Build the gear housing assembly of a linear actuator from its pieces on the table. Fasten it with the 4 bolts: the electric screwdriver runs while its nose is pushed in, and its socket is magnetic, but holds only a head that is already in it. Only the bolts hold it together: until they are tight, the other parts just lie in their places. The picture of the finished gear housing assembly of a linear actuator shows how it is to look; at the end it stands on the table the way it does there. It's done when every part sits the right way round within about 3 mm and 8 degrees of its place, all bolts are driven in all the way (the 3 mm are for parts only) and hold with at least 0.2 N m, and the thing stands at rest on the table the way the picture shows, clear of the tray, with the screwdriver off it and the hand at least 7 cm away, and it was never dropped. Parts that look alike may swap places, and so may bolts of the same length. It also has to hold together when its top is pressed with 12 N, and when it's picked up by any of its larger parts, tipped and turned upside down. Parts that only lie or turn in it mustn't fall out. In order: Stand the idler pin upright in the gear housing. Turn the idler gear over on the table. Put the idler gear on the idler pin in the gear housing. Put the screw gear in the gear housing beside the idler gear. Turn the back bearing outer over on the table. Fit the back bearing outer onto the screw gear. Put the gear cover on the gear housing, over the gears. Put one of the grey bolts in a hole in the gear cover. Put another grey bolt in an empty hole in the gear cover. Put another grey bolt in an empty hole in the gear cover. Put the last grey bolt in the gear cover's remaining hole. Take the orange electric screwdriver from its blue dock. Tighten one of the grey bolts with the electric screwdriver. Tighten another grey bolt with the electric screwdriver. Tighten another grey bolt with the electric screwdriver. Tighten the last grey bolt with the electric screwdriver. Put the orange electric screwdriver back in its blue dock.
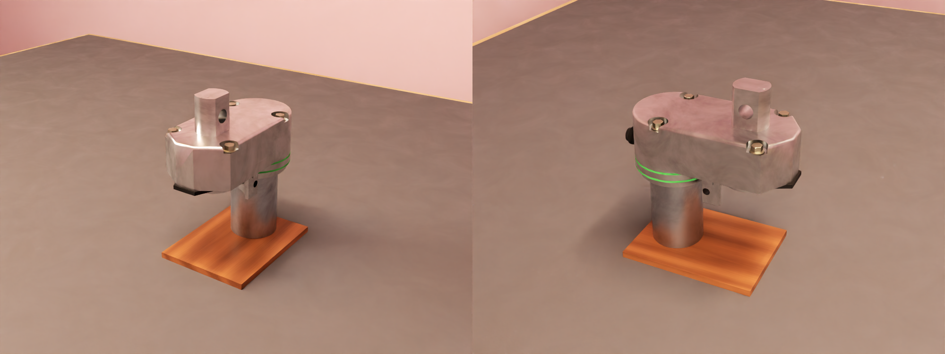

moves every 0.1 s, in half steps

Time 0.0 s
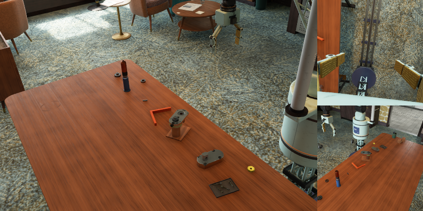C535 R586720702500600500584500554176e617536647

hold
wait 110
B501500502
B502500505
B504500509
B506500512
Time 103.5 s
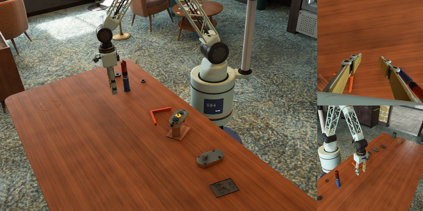C535 R414754661501600498473502596070e491584684

R467510609506520501503
R473510610506520501500
R477512609504520502500
R480510610504522502500
R485508609506522501500
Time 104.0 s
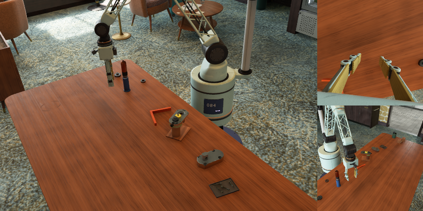C535 R407756689501600497491503600073e486585698

R487512610506522501500
R493512611506524501504
R499512612506526501500
R503512611504526499500
R509514612503526500500
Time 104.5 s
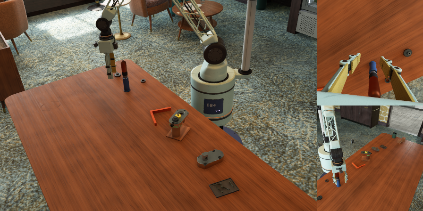C535 R405759717500600498513502599077e483586713

R512516610503528500497
R519516606506530501500
R521518605506530501500
R520526604504530499500
R513534601504530499500
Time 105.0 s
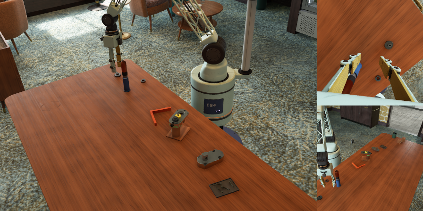C535 R409763744500600498538502592074e483588728

R499544594504530499500
R487550588504528499500
R477554575504522499500
R475550562504518499500
R479538542504512499500
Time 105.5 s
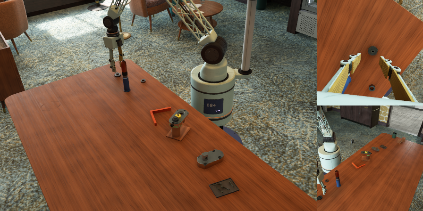C535 R406775765500600498558502582074e474598742

R483526527506508501500
R492514513504504502500
hold
R500500500
hold
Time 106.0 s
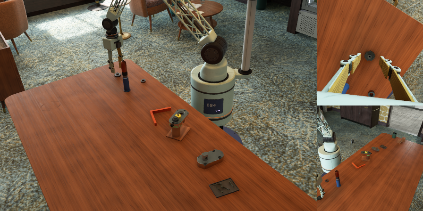C535 R404778769500600499561501579074e471601744

hold
hold
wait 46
R500500500500500500503
R500502500500498500503
R500506500500494500496
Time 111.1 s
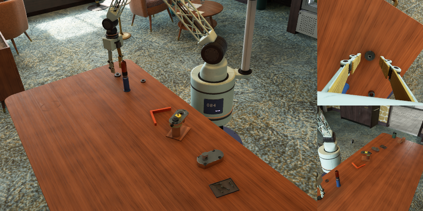C535 R404779769500600500560500580077e471600744

R497512500500490500500
R497520500500488500494
R497526500500488500500
R499530498500490500500
R499530498500494500500
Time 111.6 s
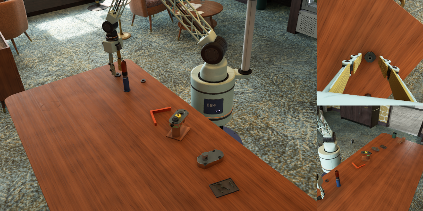C535 R404784769500600499552500585067e467604745

R500526500
R500520500
R500512500501500502503
R500508500501500502503
R502504499500500500503
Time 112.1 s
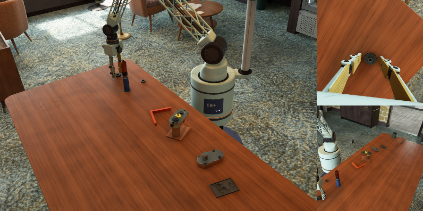C535 R404789769500600500551500586070e465606746

R500502500500500500496
hold
hold
R500500500500500500460
R500500500500500500460
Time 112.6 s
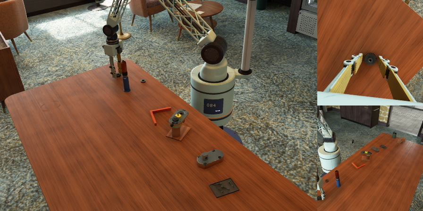C535 R404789769500600500551500586053e464606746

R500500500500500500460
R500500500500500500490
R500500500500500500490
R500500500500500500490
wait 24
R500496500
R500490500
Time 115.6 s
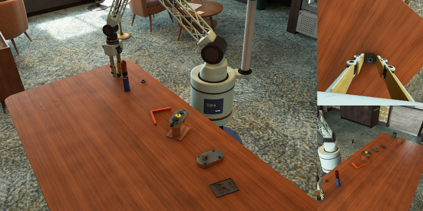C535 R404789769500600500551500586048e464606746

R501478494
R501468487500498500500
R499458471500496500500
R496452453499492498500
R496448432499488498500
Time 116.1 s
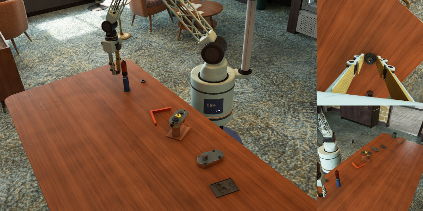C535 R403779762500600500548500588048e469601741

R497450416499486498500
R500452407499486498500
R502456403498486497500
R506462398498484497500
R509468395496482498500
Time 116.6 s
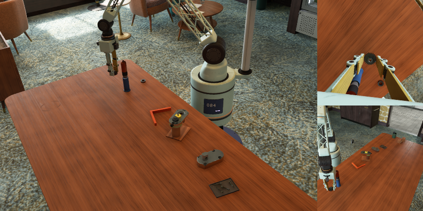C535 R403768737501600501536498593048e475593724

R513474395496482498500
R516478395496482498500
R519480396496482498500
R523480395496482498500
R528482394496482498500
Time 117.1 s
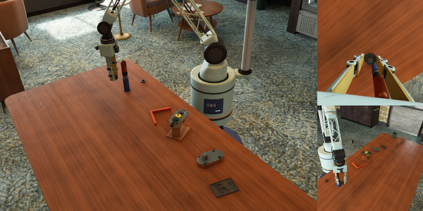C535 R408762710501600501520498598048e481587709

R532484396496482498500
R536486398496482498500
R538486399495482496500
R544486400497480495500
R546486403497480495500
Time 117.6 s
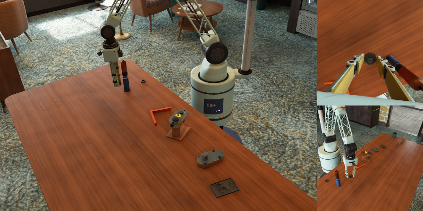C535 R418758684503600502503498600048e489583695

R550486405496480498500
R553484408496478498500
R558486409496476498500
R558488409495476496500
R562486411495474496500
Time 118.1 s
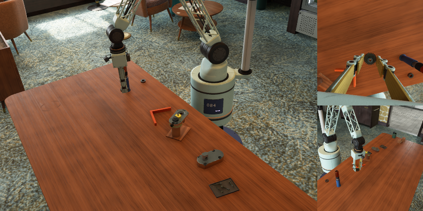C535 R432754660502600503482498598048e499579683

R566486414495472496500
R571488417496472498500
R572488419496470498500
R577486423496470498500
R580486426495470496500
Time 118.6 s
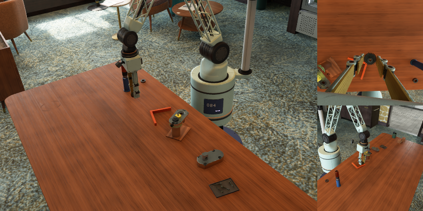C535 R450751639501600503457498590048e512575674

R585486430495470496500
R584486432495468496500
R588490437497468495500
R590490441497468495500
R594490445497468495500
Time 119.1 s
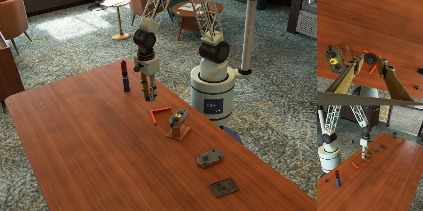C535 R472748622500600503434498575048e526572669

R597492450497468495500
R599496456497468495500
R601504460497466495500
R598512465497466495500
R596522469497468495500
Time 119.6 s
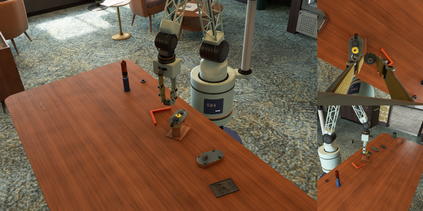C535 R497749611498600502415497552048e539569667

R586532476497472495500
R573534482497476495500
R552528490497482495500
R534518493498488494500
R518510497
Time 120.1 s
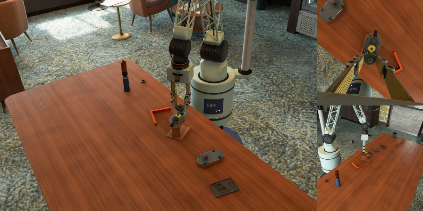C535 R512755607499600501407499537048e543570661

hold
hold
hold
hold
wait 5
R501500502
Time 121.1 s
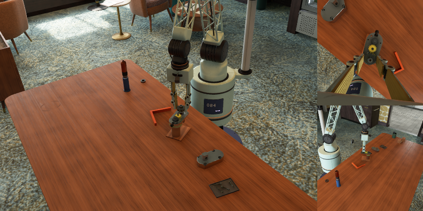C535 R512756607500600501407500537048e543571660

R502502503
R503504505
R503506505
R502508503
R500510500
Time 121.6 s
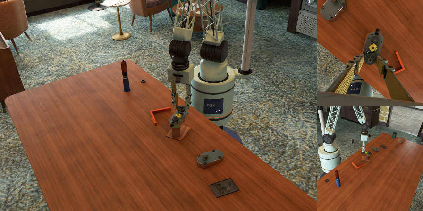C535 R513757608500600500407500537048e542571659

R500510500
R498510501
R498510501
R500510500
R502508499
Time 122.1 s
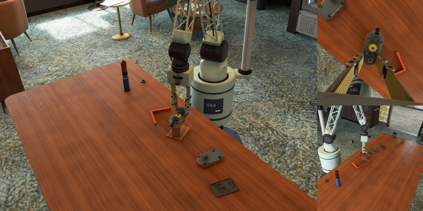C535 R513760609500600501407500537048e541572657

R499504498
R498504497
R498504497
R499504496
R499504498
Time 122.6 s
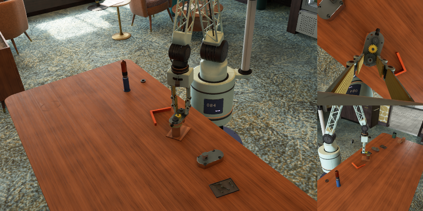C535 R513762608500600501407500537048e540573655

R499504498
R500506500
R500506500
R500506500
R500500500
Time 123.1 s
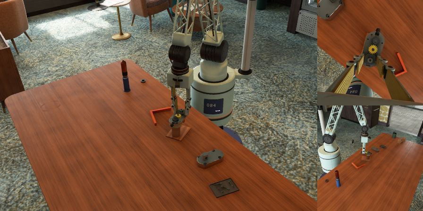C535 R513763608500600501407500537048e539573653

hold
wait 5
R500500500500500500515
hold
hold
hold
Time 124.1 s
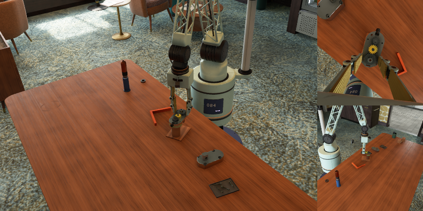C535 R513763608500600501407500537064e539573654

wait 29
R500496500
R500490500
R497478502500502500500
R490470507500504500500
R478462518500512500500
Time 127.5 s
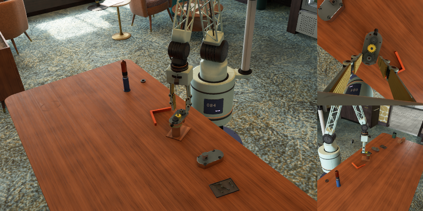C535 R511758609500600500408500539064e541572658

R463458527500518500500
R442460536500526500500
R426468541500532500503
R414482544501536502503
R407492545504536502503
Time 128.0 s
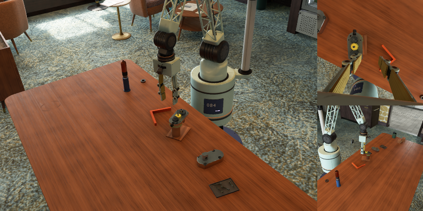C535 R494750619502600498422502562066e539569670

R404504549504536502495
R410510557505534504500
R417516566503534505500
R422518573503532505500
R428518581503532505500
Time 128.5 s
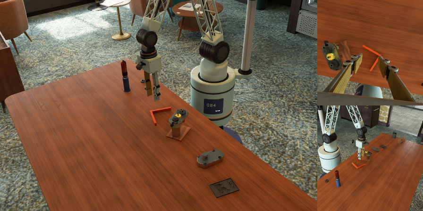C535 R472753635503600498444503582062e526571674

R433518585506532505500
R438516589506530505500
R440518592505530504500
R446516597505530504503
R449518598505530504503
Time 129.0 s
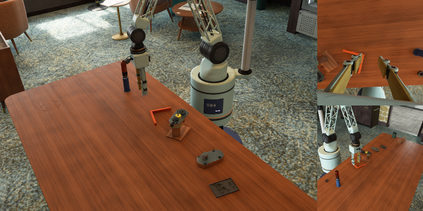C535 R457756658502600497468503595064e515573683

R455516599505528504503
R457516602507528503495
R464516604507530503500
R469518605507530503500
R476518608507530503500
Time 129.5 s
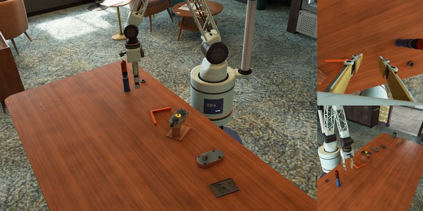C535 R448760684501600497494503600060e507575695

R479518608507530503500
R485518609507532503500
R492518609507532503500
R502520609507532500500
R509524606507532500500
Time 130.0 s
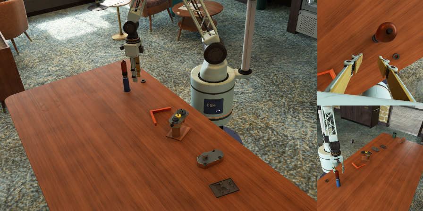C535 R445764709500600497519503598060e501577709

R519530602507534500500
R527536596507534500500
R529546592507534500500
R526554587506534501500
R517556576504530499500
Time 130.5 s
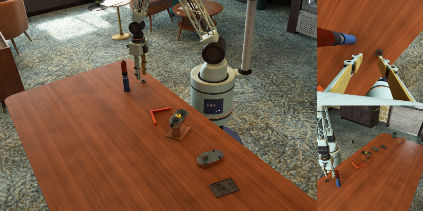C535 R451776735499600498551503586060e495581725

R511552563506526498500
R504542544506518498500
R502530530504512499500
R502514516504506499500
hold
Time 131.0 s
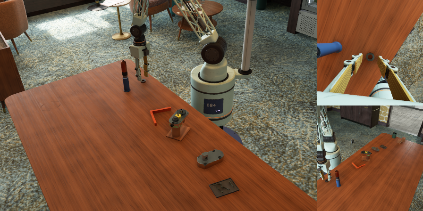C535 R452784744500600499561501579060e486587734

hold
hold
hold
hold
hold
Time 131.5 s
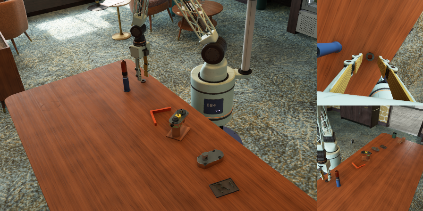C535 R452784744500600500561500579060e486587733

hold
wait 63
R499492498
R499484498
R500476500
R500474500
